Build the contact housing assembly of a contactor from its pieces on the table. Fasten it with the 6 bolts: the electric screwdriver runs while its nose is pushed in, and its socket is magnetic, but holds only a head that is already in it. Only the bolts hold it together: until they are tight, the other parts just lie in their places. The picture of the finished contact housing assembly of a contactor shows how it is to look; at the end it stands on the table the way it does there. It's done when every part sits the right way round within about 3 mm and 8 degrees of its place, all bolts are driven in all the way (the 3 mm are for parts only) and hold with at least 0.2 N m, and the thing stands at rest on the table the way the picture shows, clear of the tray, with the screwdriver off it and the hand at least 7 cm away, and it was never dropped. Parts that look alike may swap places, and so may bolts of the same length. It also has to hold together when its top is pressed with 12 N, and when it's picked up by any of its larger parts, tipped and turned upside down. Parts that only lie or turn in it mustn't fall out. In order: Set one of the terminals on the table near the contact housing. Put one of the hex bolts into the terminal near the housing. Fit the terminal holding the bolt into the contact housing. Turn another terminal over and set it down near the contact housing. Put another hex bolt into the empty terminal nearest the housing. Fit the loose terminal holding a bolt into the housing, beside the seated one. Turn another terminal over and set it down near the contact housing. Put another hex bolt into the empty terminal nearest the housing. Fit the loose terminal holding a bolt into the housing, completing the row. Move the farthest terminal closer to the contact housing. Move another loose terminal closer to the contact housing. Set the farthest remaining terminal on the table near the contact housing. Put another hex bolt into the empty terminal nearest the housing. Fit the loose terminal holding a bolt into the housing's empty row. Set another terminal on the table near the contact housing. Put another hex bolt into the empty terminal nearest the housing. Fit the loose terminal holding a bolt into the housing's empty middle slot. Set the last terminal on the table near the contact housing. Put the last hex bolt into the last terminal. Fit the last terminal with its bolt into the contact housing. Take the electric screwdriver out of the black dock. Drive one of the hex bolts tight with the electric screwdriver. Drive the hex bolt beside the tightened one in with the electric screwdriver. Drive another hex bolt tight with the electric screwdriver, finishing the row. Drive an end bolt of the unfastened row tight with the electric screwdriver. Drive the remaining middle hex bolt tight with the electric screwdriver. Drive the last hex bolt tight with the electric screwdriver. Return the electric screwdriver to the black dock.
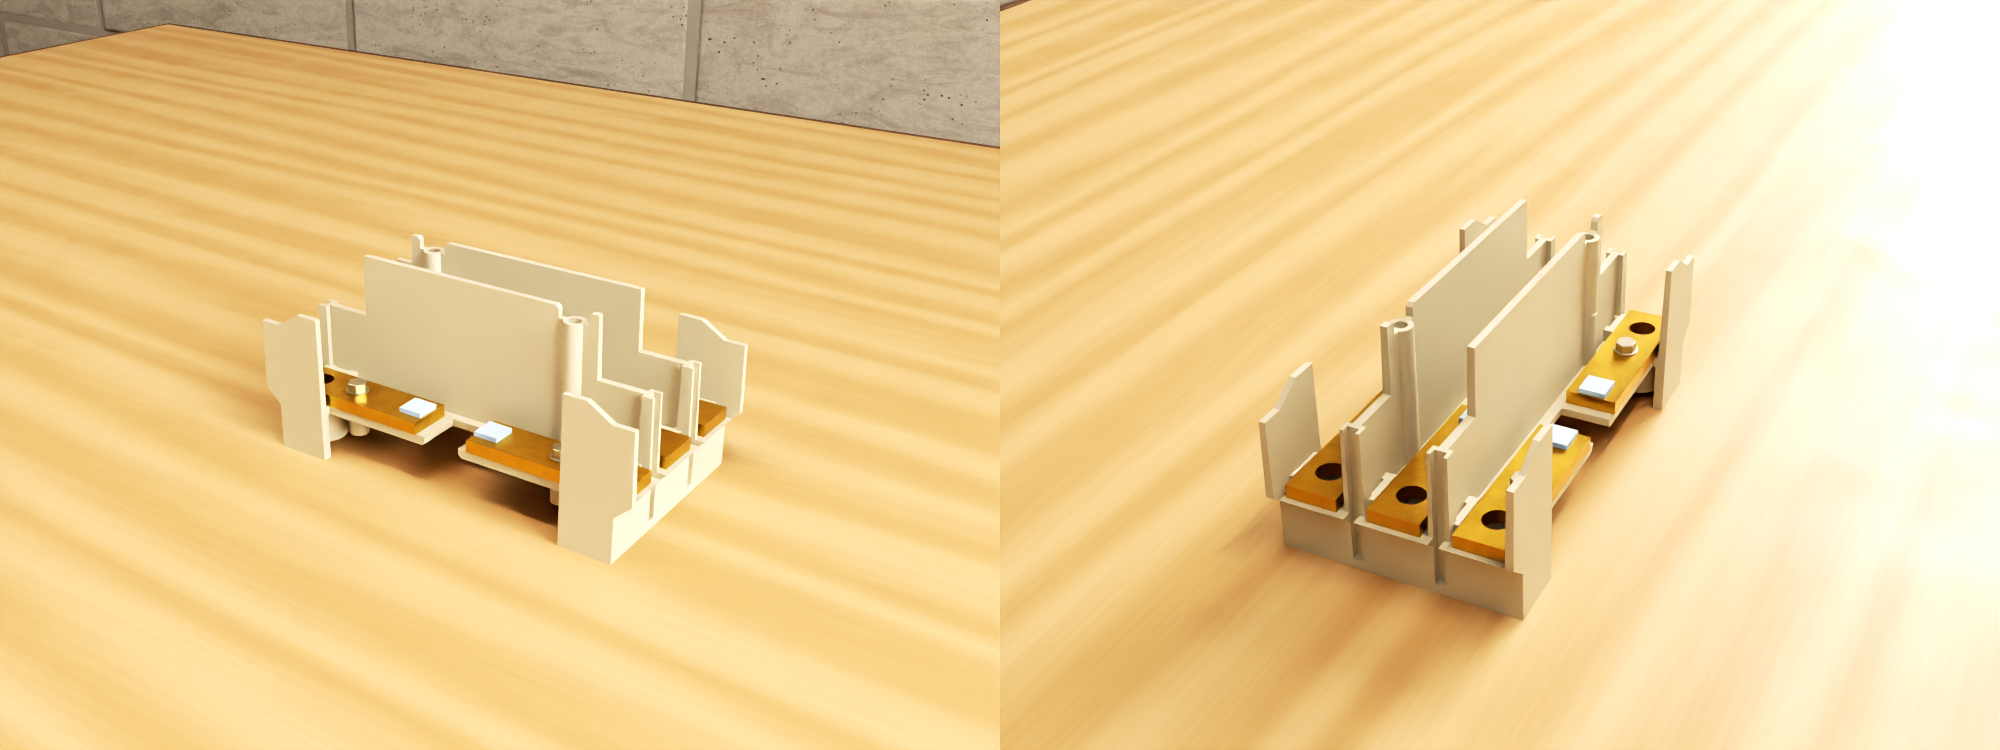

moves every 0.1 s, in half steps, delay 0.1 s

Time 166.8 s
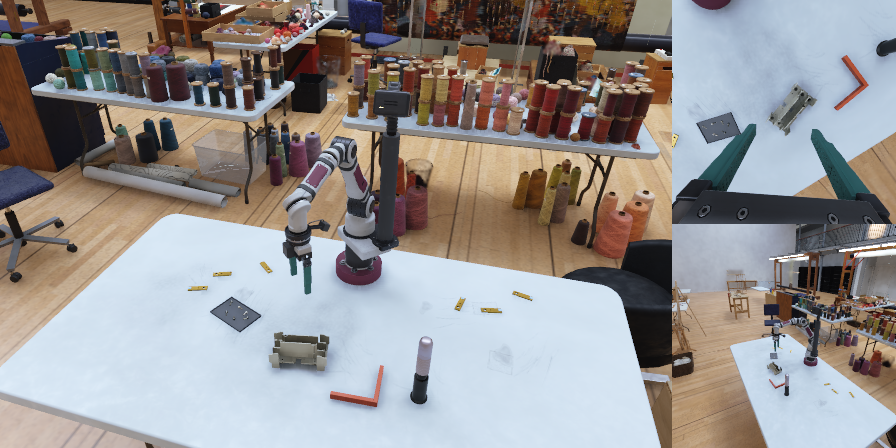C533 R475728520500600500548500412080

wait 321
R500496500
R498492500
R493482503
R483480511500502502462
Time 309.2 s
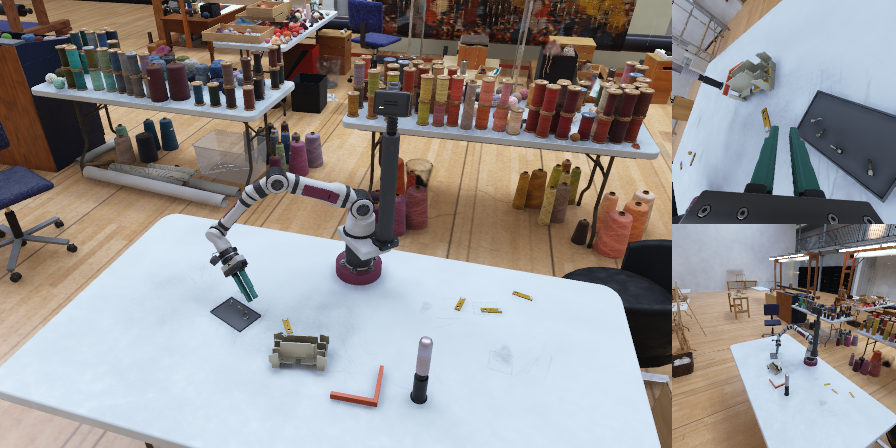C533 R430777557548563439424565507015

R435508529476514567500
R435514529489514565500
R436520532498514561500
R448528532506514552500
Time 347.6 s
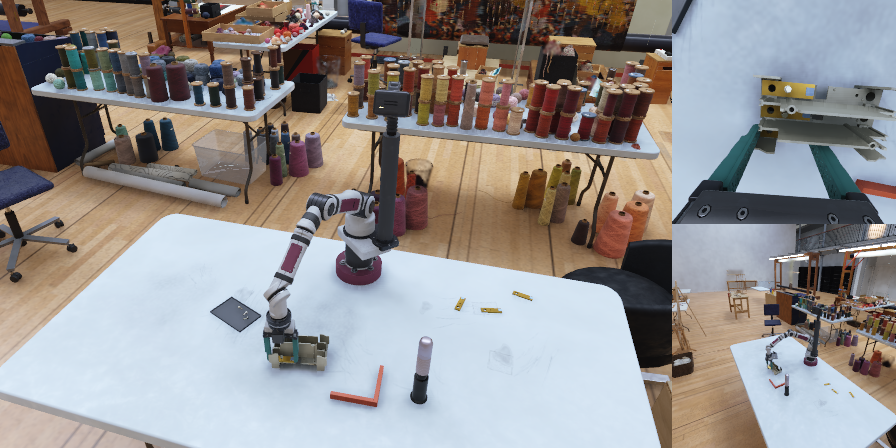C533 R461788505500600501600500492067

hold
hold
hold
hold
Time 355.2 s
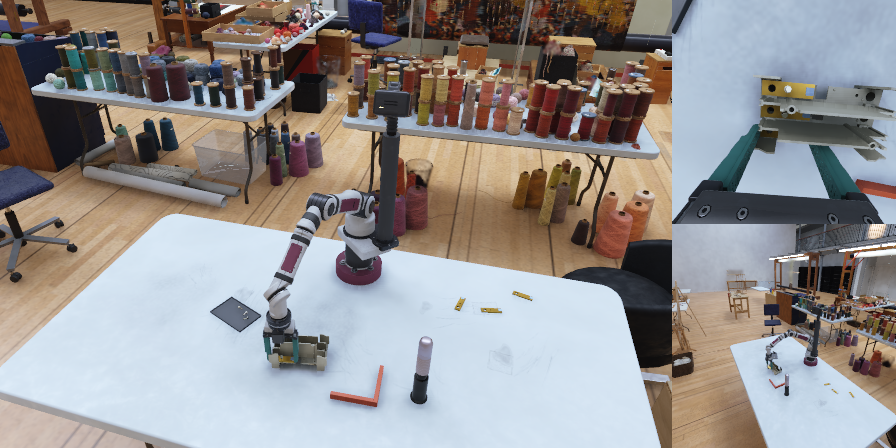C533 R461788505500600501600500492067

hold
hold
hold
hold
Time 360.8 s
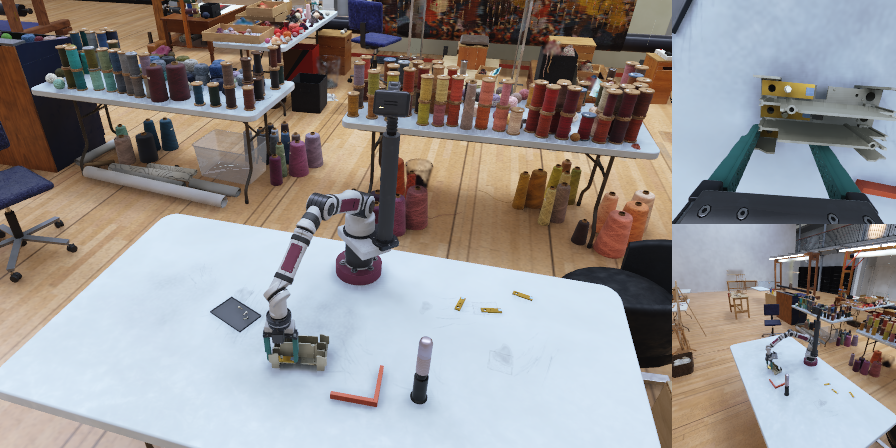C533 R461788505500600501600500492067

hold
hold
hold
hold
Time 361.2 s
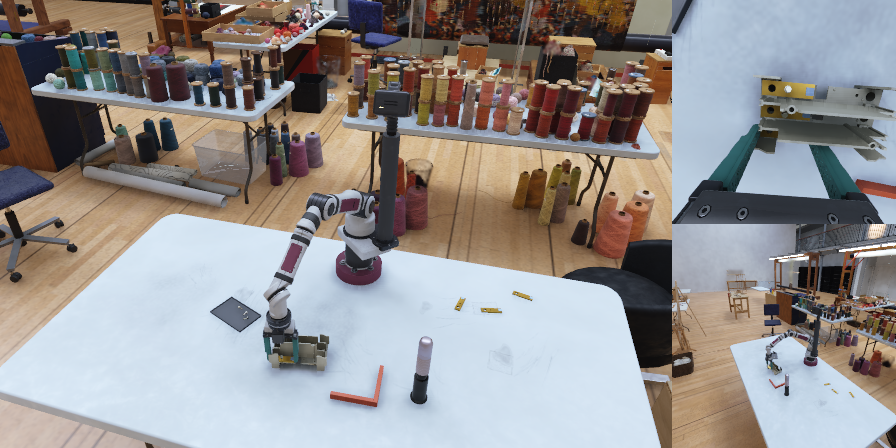C533 R461788505500600501600500492067

hold
hold
hold
hold
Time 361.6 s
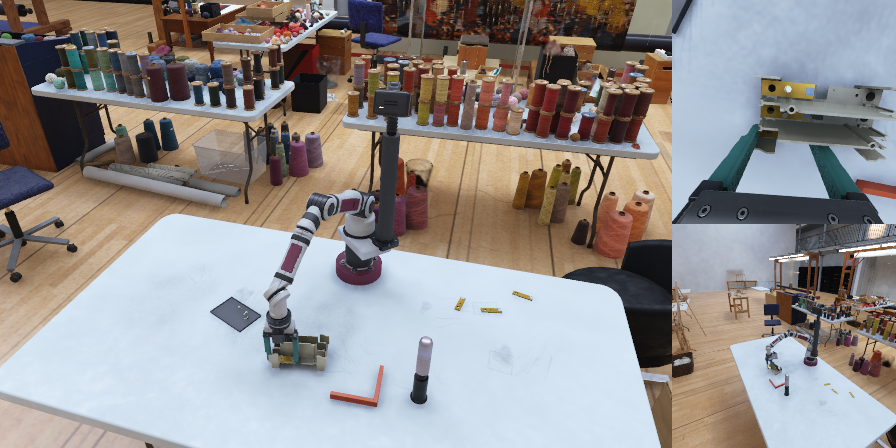C533 R461788505500600501600500492067

hold
hold
hold
hold
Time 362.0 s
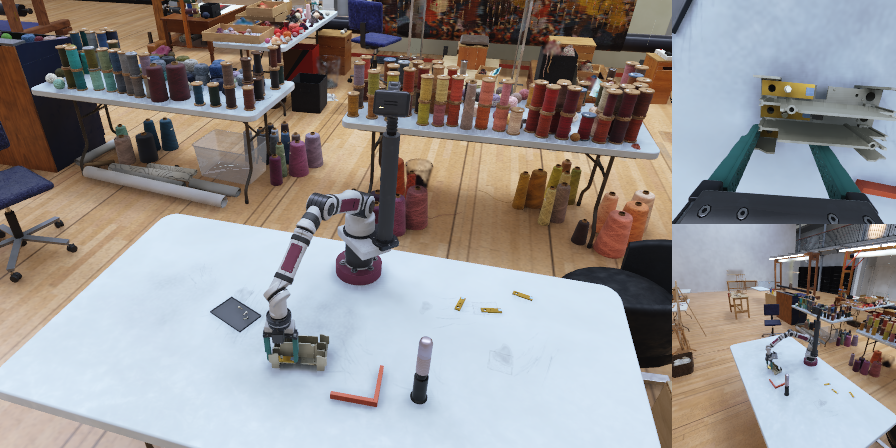C533 R461788505500600501600500492067

hold
hold
hold
hold
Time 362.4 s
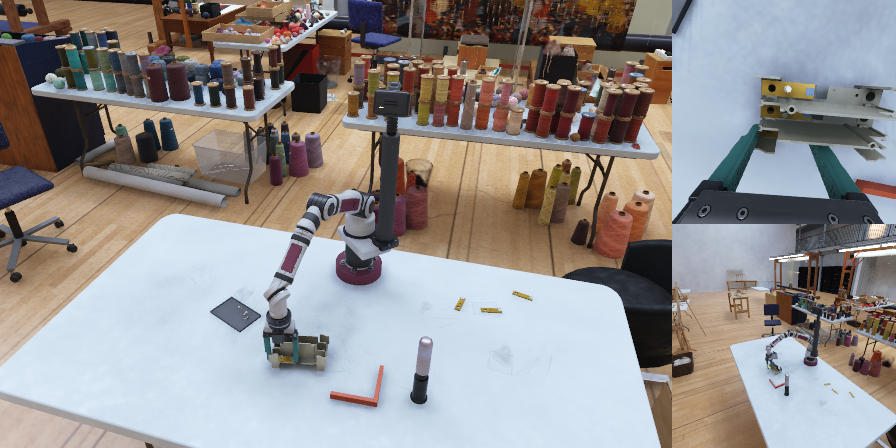C533 R461788505500600501600500492067

hold
hold
hold
hold
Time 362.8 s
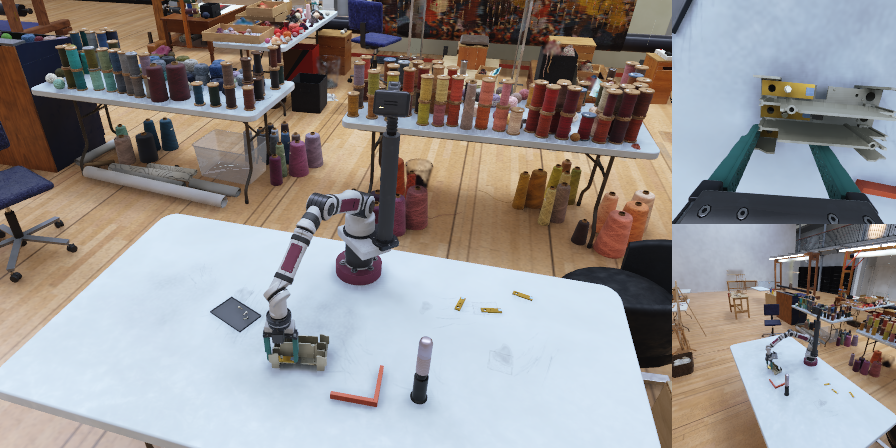C533 R461788505500600501600500492067

hold
hold
hold
hold
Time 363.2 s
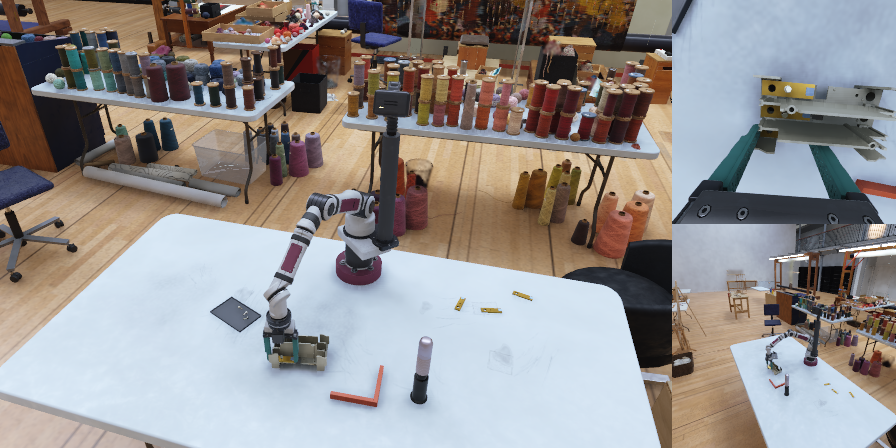C533 R461788505500600501600500492067

hold
hold
hold
hold
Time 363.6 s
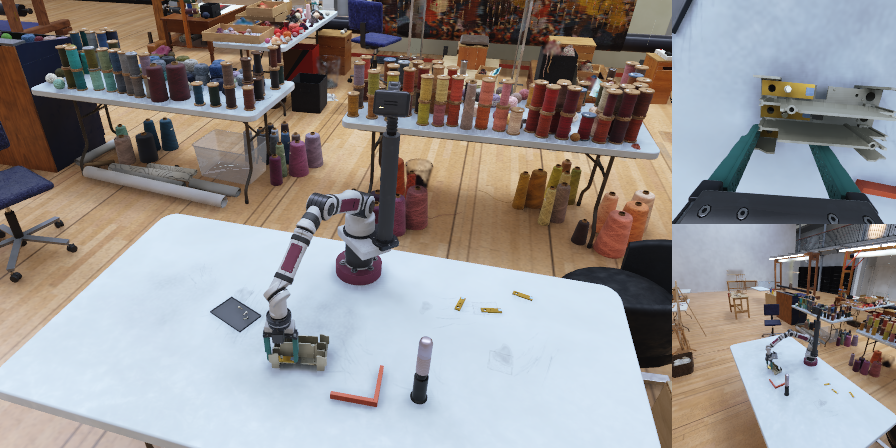C533 R461788505500600501600500492067

hold
hold
hold
hold
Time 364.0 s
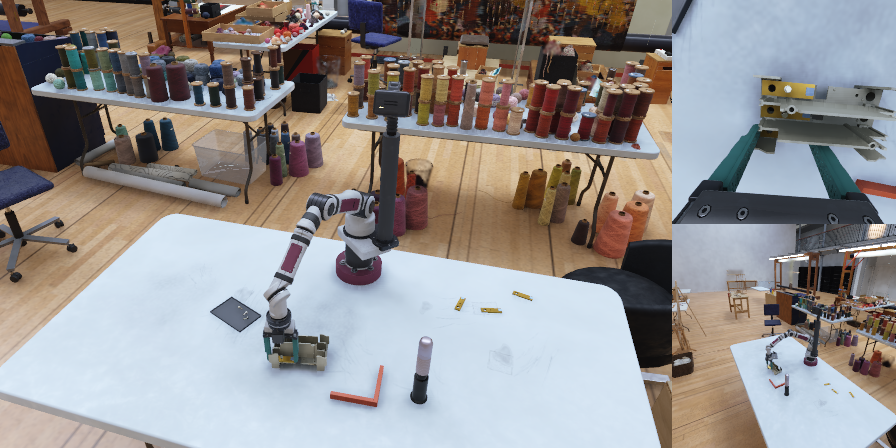C533 R461788505500600501600500492067

hold
hold
hold
hold
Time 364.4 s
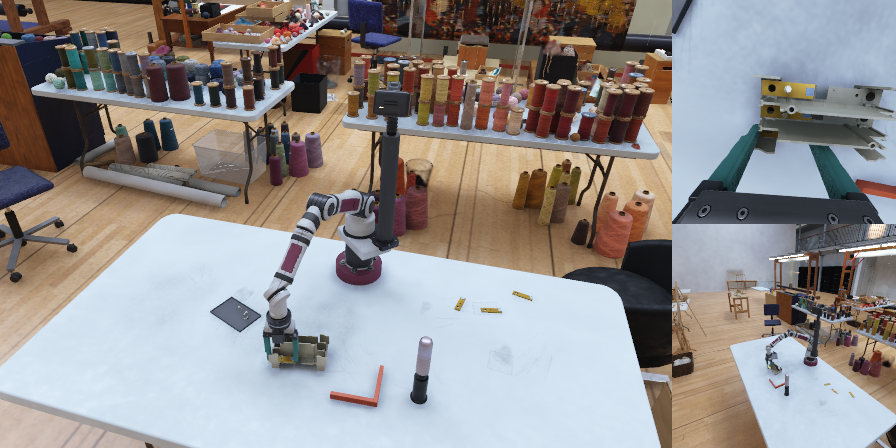C533 R461788505500600501600500492067

hold
hold
hold
hold
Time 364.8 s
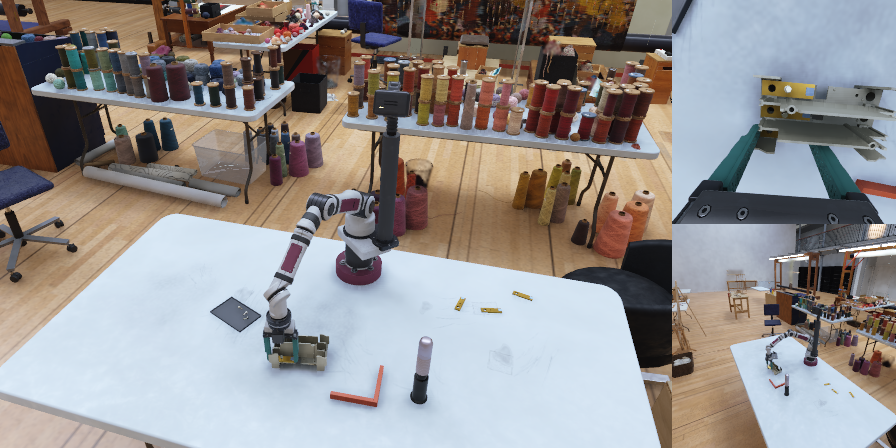C533 R461788505500600501600500492067

hold
hold
hold
hold
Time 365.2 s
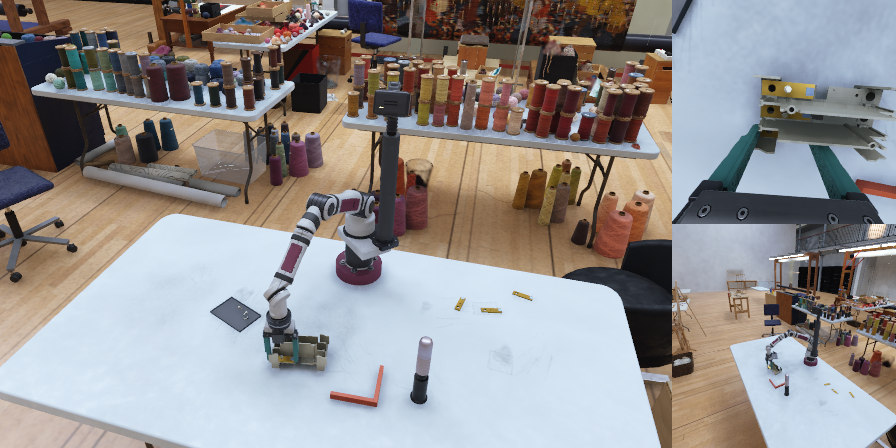C533 R461788505500600501600500492067

hold
hold
hold
hold
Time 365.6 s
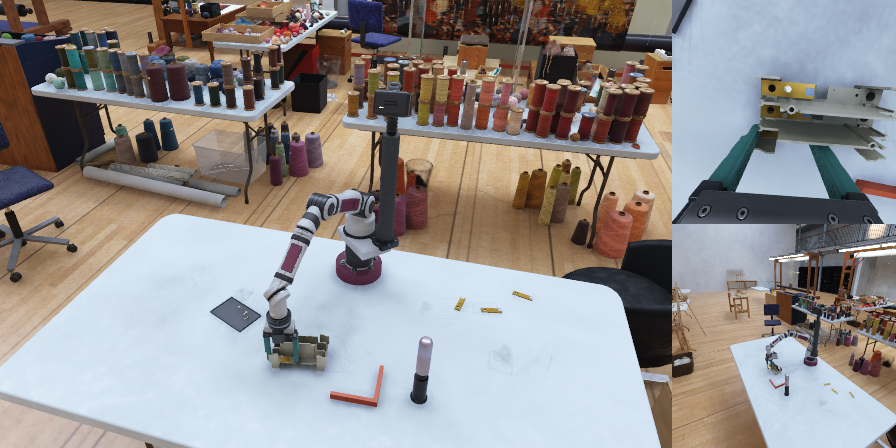C533 R461788505500600501600500492067

hold
hold
hold
hold
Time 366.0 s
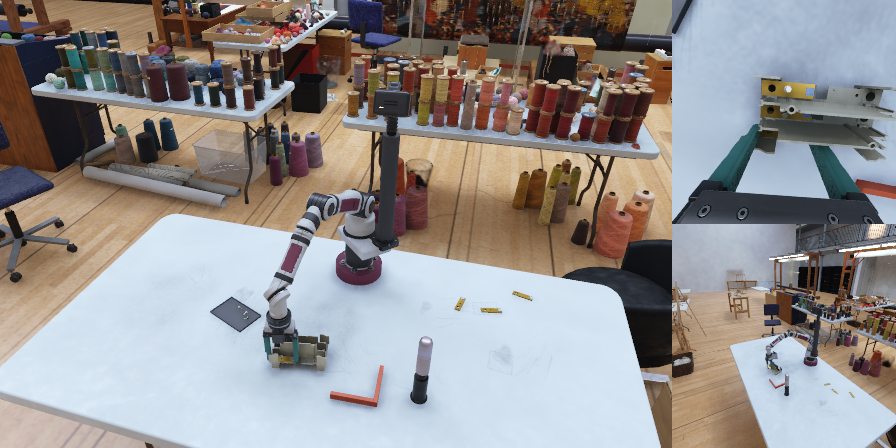C533 R461788505500600501600500492067

hold
hold
R500504500500500500514
R500504500500500500508
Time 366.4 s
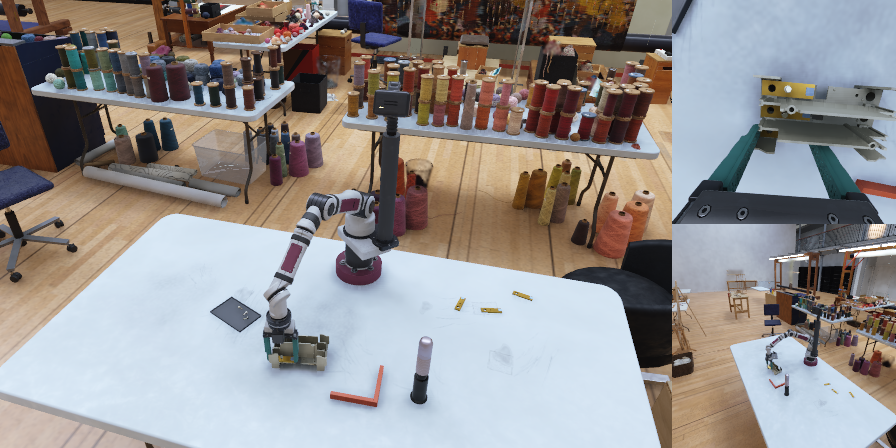C533 R461788505500600501600500492067

hold
hold
R500500500
R500496498
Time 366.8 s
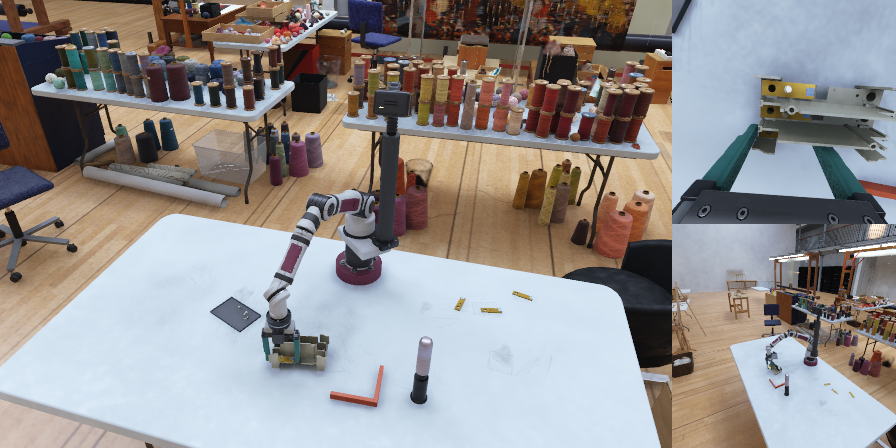C533 R461788505501600501600499492075

R500484498
R500466500
R500452500
R500440500
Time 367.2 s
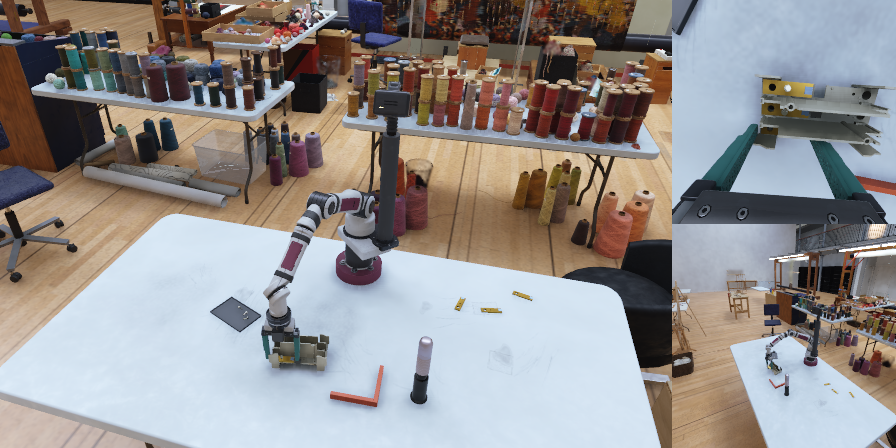C533 R461785504500600501600500492075

R498434500
R496432497500500502500
R490428488495498505505
R479420473489494512500
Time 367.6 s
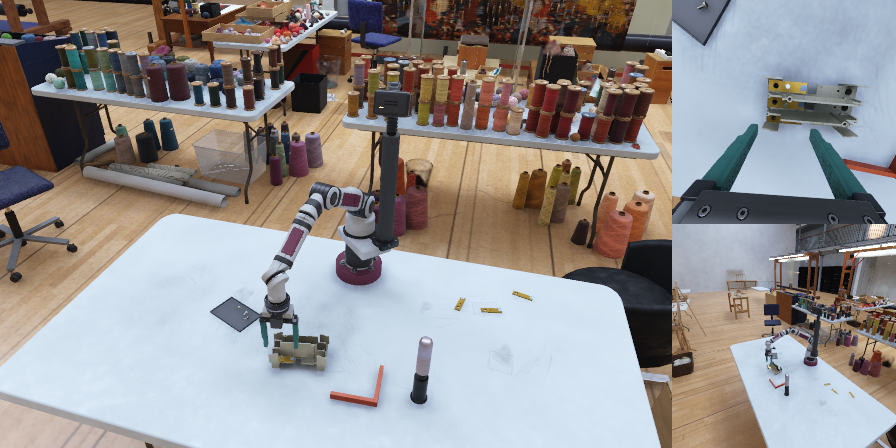C533 R460771504500600501600500492075

R467410463486490520500
R461402453482488527500
R459394453479488530500
R460388457477488530500
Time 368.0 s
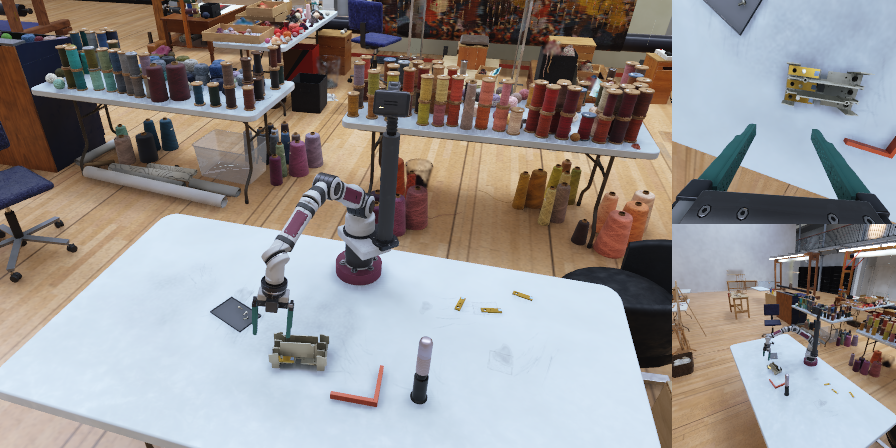C533 R454753497487599490599512497080

R463384464477490530500
R468382469477490530500
R473382472477490530500
R479382473478490528500
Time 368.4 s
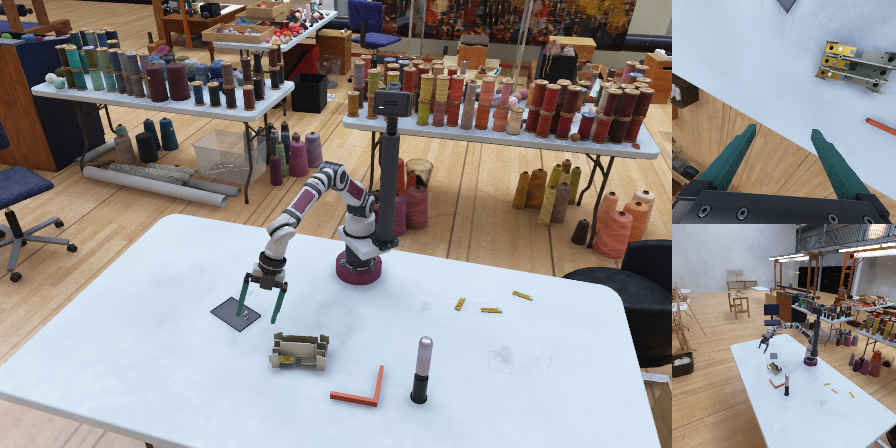C533 R446730489469591474594533501080

R481380476478492528500
R483376482480492529500
R486376489480494529500
R487376493480494529500
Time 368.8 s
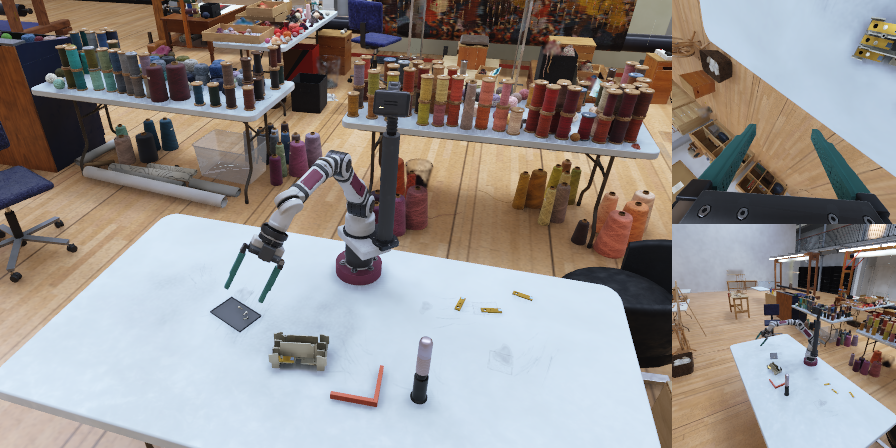C533 R442705484454578458586551501080

R489378496480494527500
R494378499480494527500
R499376504480494527500
R502374511480496527500
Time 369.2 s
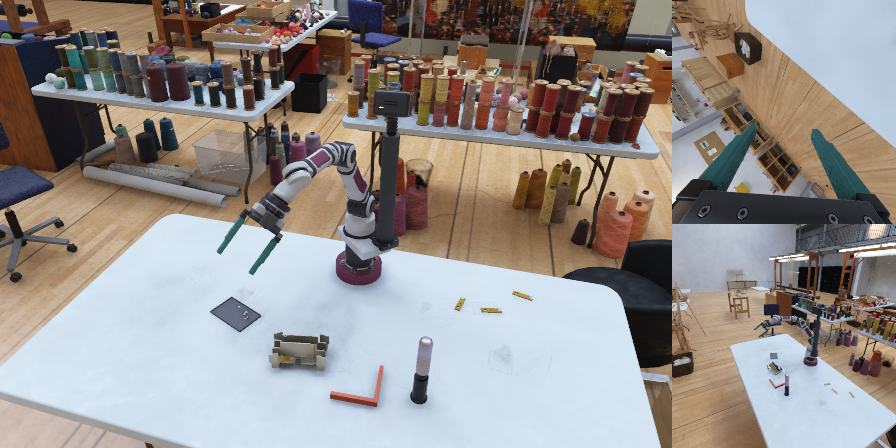C533 R440679483443562446575566496080

R505374515480496527500
R506374520480496527500
R509374524481496525500
R514376530481498525500
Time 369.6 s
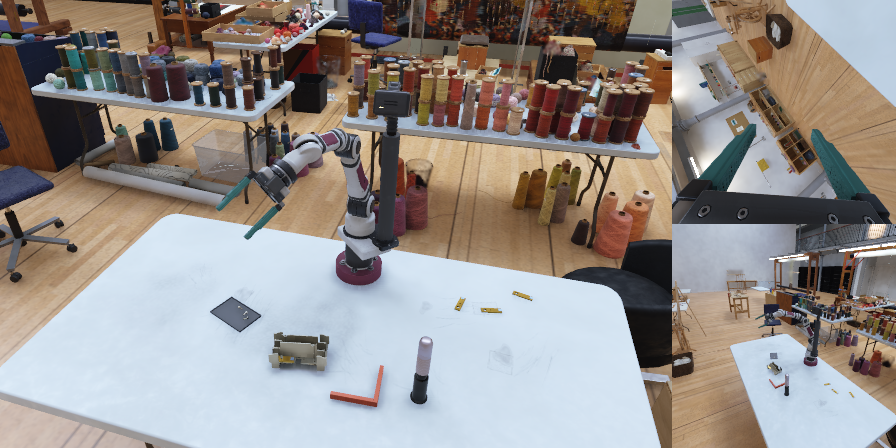C533 R440653486435543437562578489080

R515378534481498525500
R515380538481498525500
R516382540481500525500
R519384545481500525500
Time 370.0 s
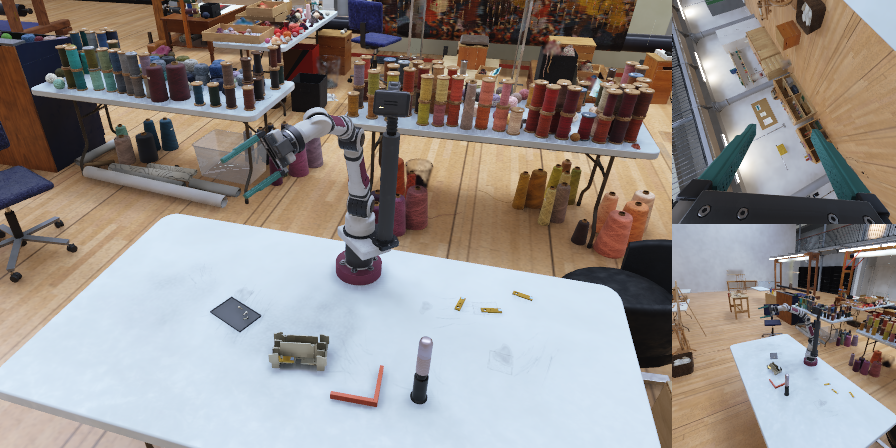C533 R444624493430520431546586477080

R523388548481500525500
R526390552481500523500
R529392557481500523500
R530394561481500523500
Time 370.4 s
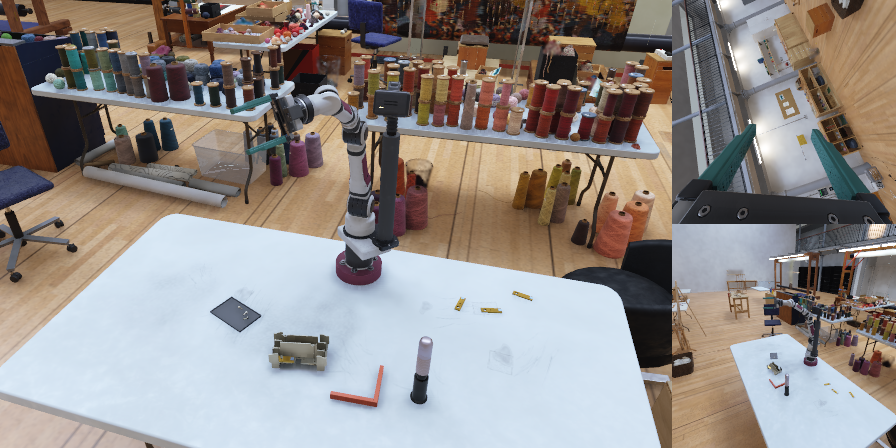C533 R448603502429501430534588467080

R532398564481500521500
R535404566480498516500
R543408570479496512500
R547412577478496510500
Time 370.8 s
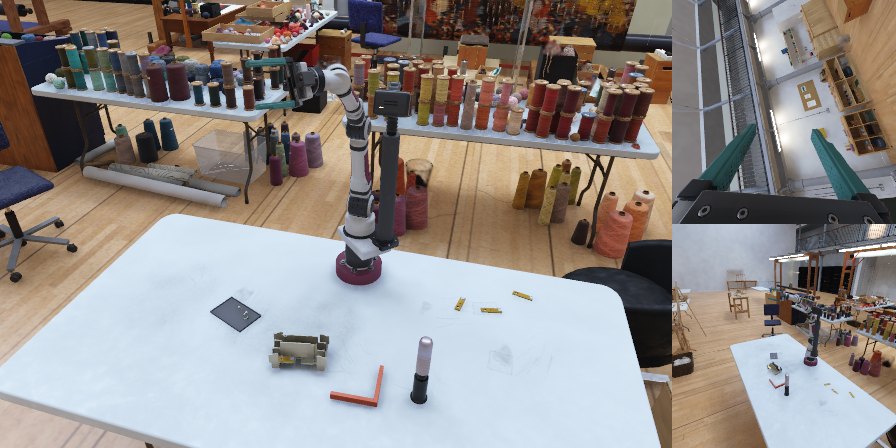C533 R456580517430480431521587454080

R551418580478496510500
R551424582480494510500
R552428582480492508500
R557430581480488508500
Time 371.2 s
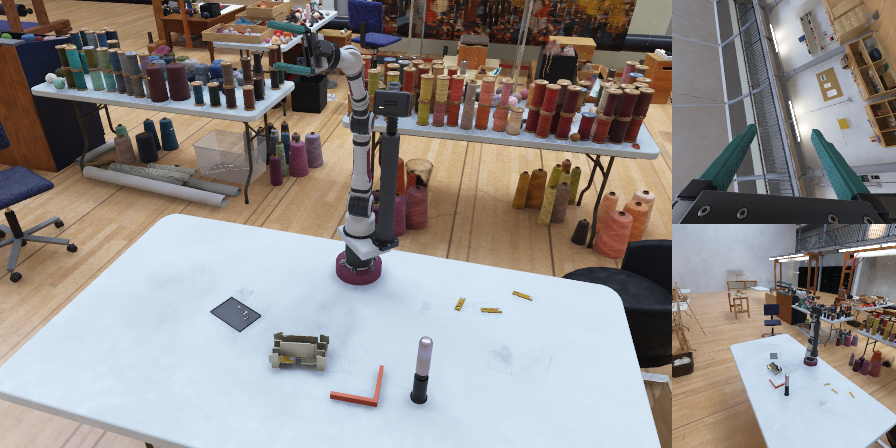C533 R466563534435466432517580443080

R562434574480486508500
R572442566482482509500
R580454547484476509500
R587464522488472510500
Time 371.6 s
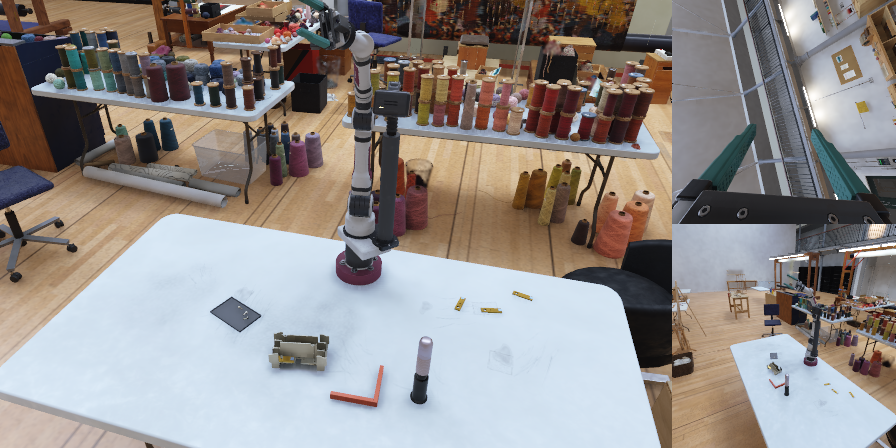C533 R478551547442455432519574435080

R589474502492470511500
R584484491494470509500
R569490490496476507500
R547494491499484506500
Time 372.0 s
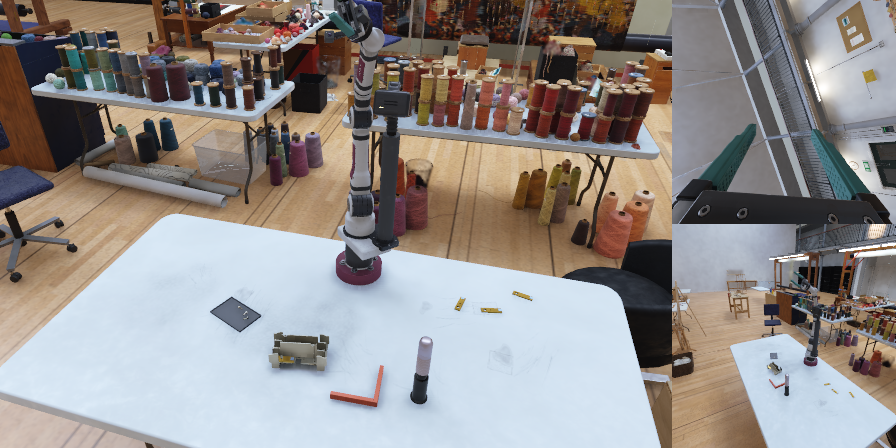C533 R495545550459447426528570435080

R526498493
hold
hold
hold
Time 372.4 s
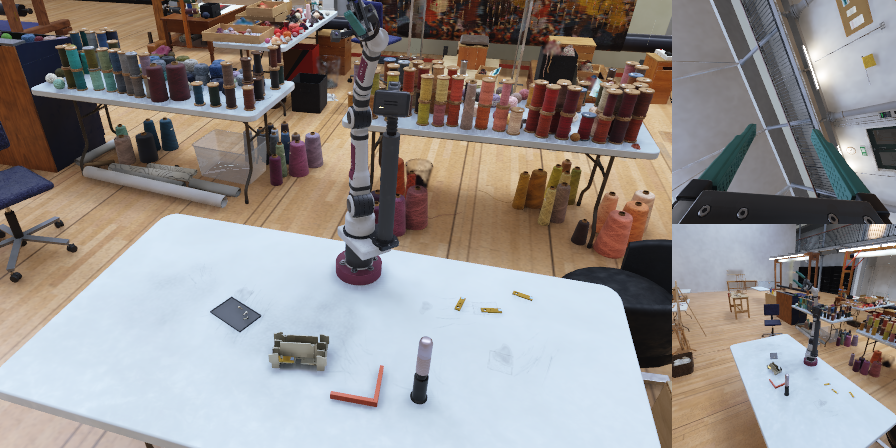C533 R502544548466446423531571436080

hold
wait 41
R502500500500498500500
R508498500500496500500
R523496499500492502462
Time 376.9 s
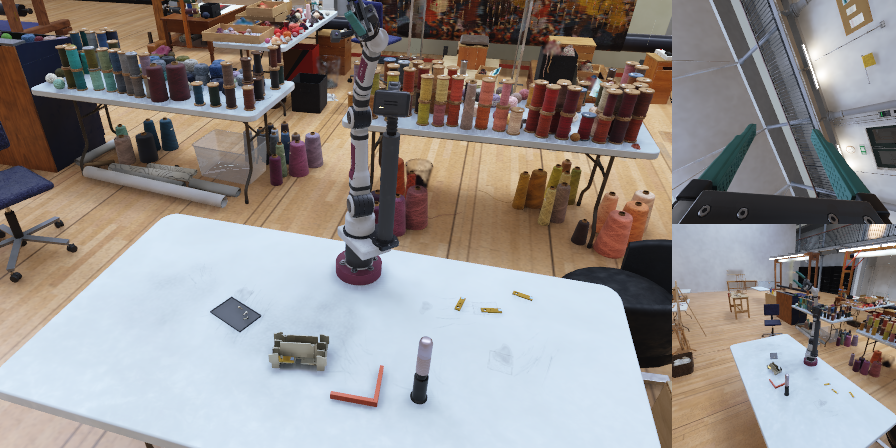C533 R502544548467446423532571437080

R549492498497484504500
R573490501496476507500
R593488507494470509500
R599486516492466509500
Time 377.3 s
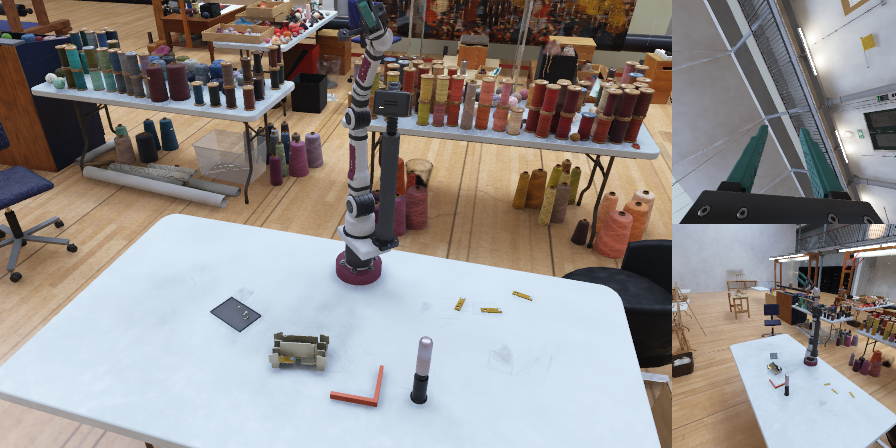C533 R513543548478444420537571440042

R601484525493464507500
R598484530492464509500
R592484537490464508500
R586482546489462506500
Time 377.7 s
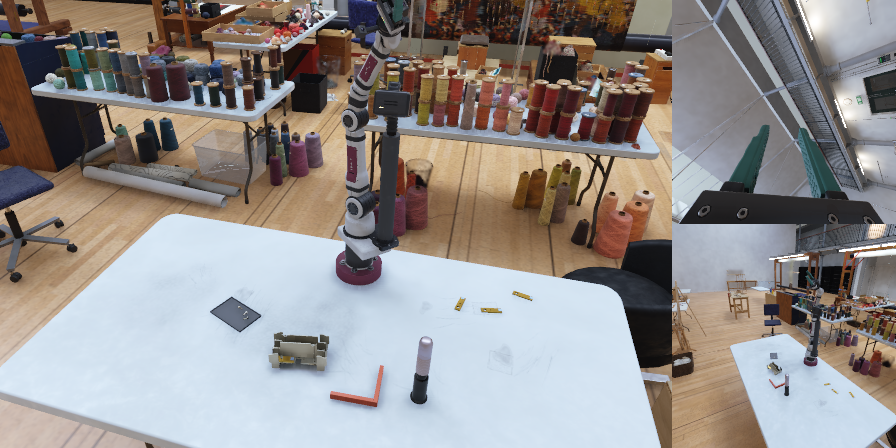C533 R536539554502438421548570447042

R582482556489462504500
R581482562489464506500
R580484566489464506500
R585490564489466506500
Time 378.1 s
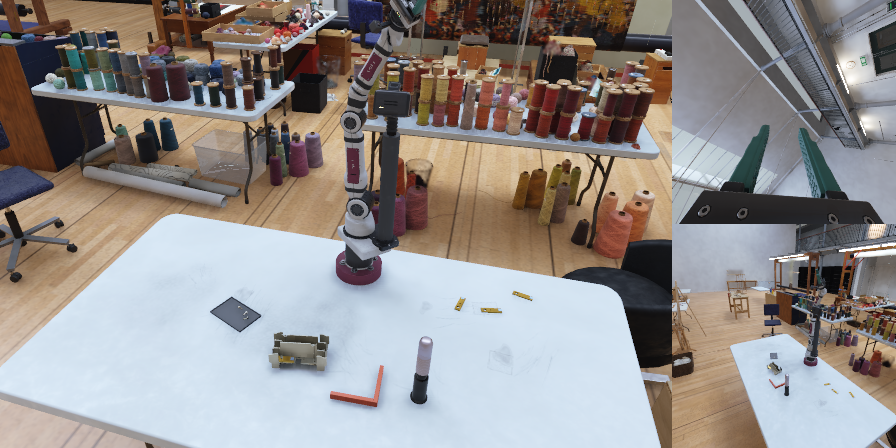C533 R550536564520434427558568455042

R594498560490470508500
R605508554491476512500
R613520544492482517500
R619532537494486519500
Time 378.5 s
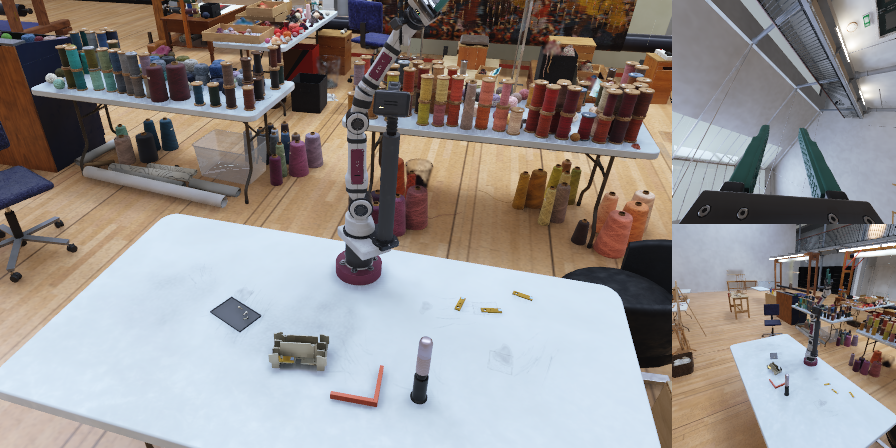C533 R570537576537432436561569462042

R620540531494490519500
R617544526496492520500
R616550522496496522500
R614554520497496524500
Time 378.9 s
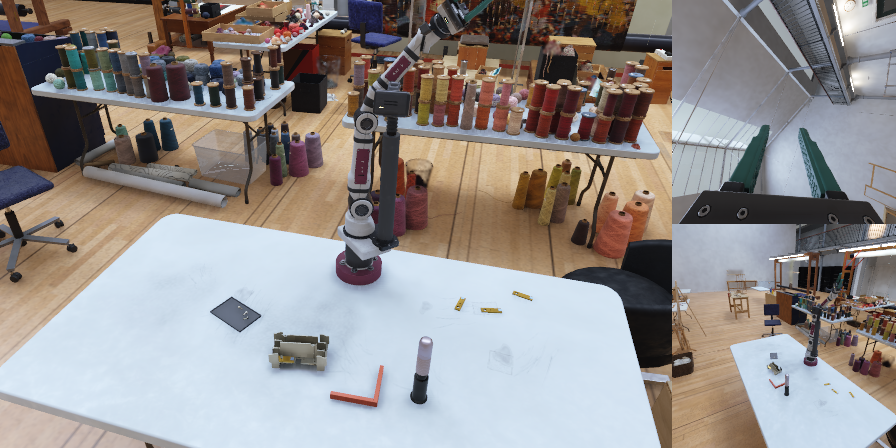C533 R595545582550436441554576464042

R613560515497498524500
R610564512498498522500
R606568510498498522500
R602570509495500524500
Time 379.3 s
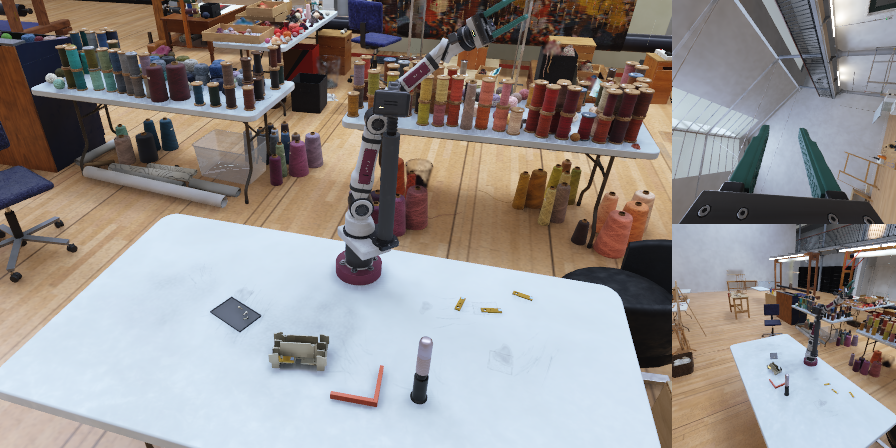C533 R618558585560444443542583462042

R598574510493504525500
R594580509491508525500
R591584506489510524500
R587586506485512525500
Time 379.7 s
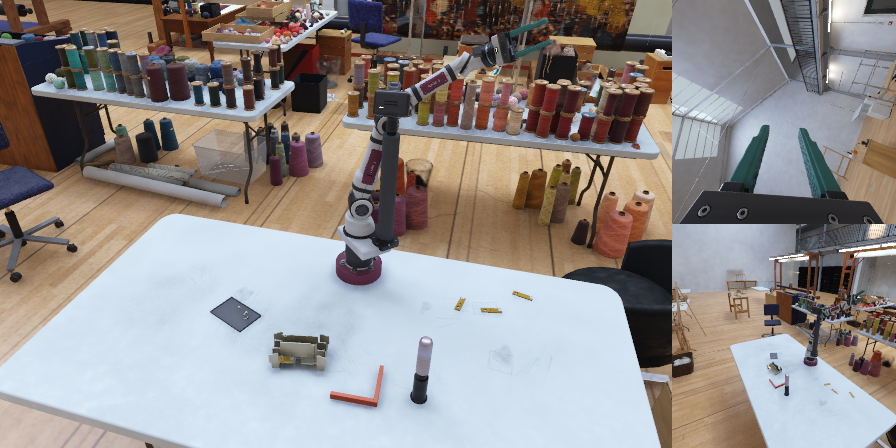C533 R638573587567451443526586456042

R584588507485512525500
R582590507483510525500
R578594506483510525500
R573598505483508525500
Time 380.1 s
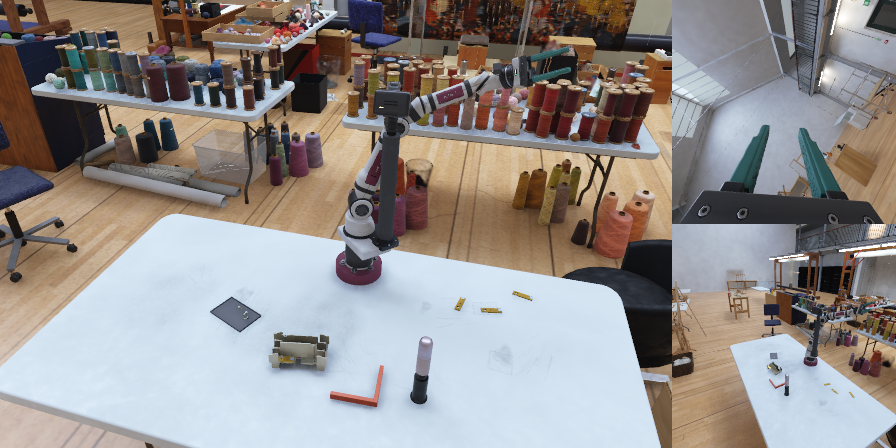C533 R657594589570457443504582443042

R571604504483508525500
R569606504482506527500
R566606505483506525500
R560608504485504525500
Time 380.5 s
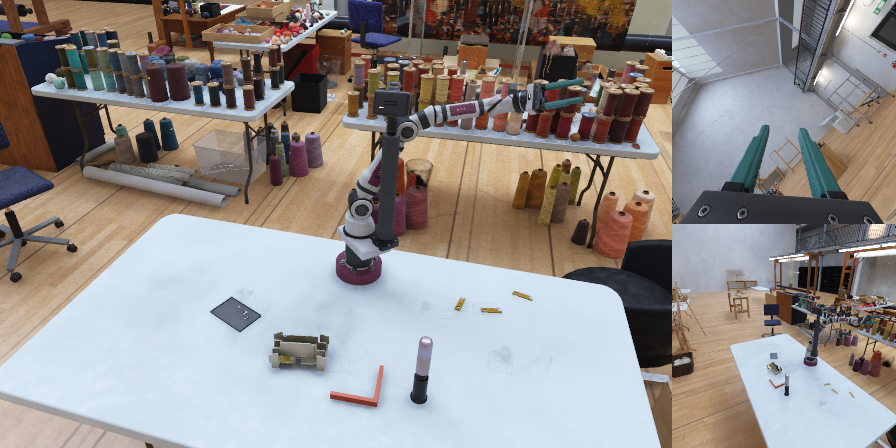C533 R670613590574462445489575434042

R555614503487504526500
R547618501490502527500
R543620501493502525500
R537620497495502525500
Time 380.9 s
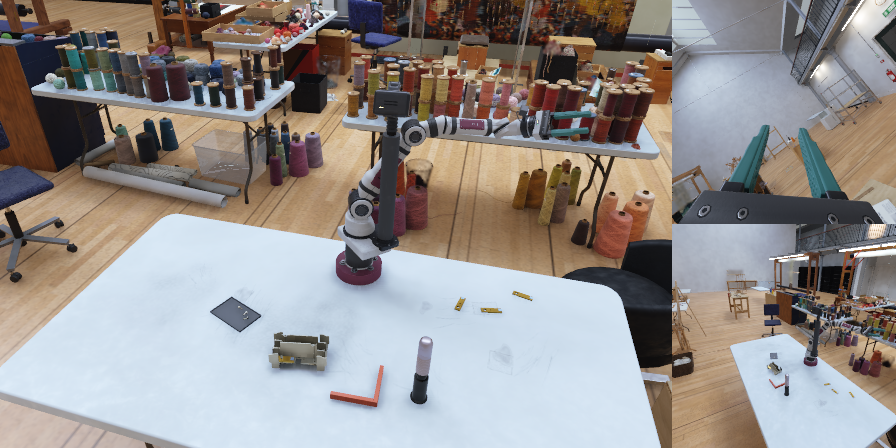C533 R681637590579471446475565428042

R533620497496500528500
R527620497496500528500
R521624496496502528500
R516626493494502527500
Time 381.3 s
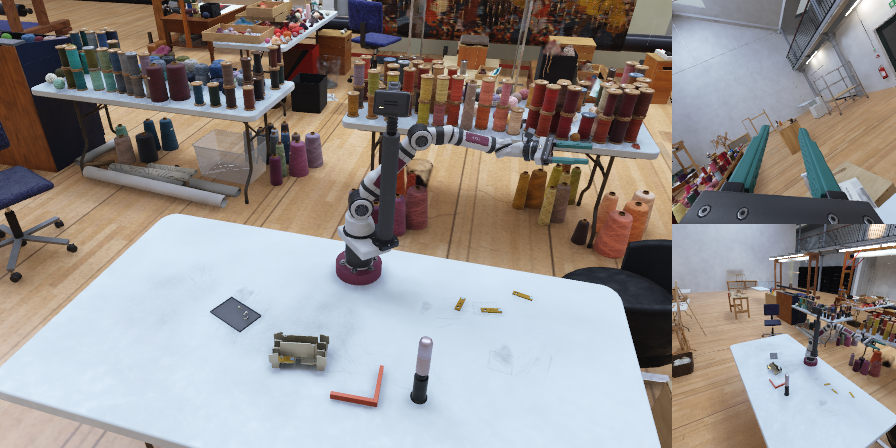C533 R687662590583484446463557426042

R512628492496500528500
R506628493497500526500
R498628491497500526500
R491630492496500528500
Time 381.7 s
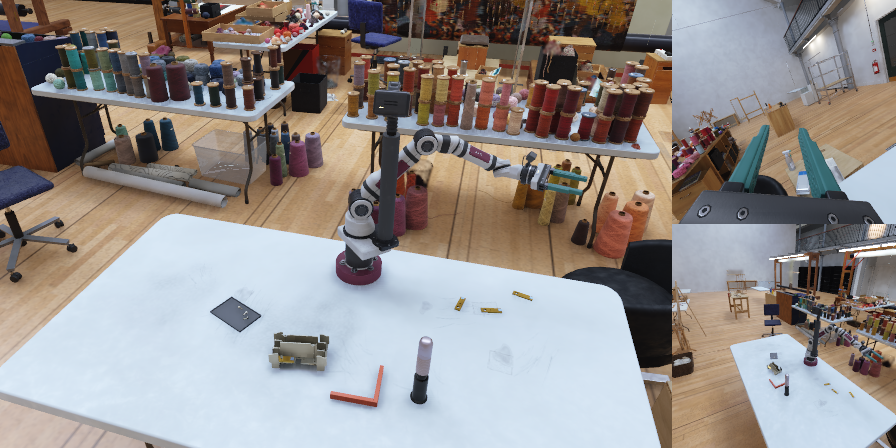C533 R689688588584497446453546425042

R487630493496500528500
R485628493496500528500
R480624490496500528500
R473622490496500530500
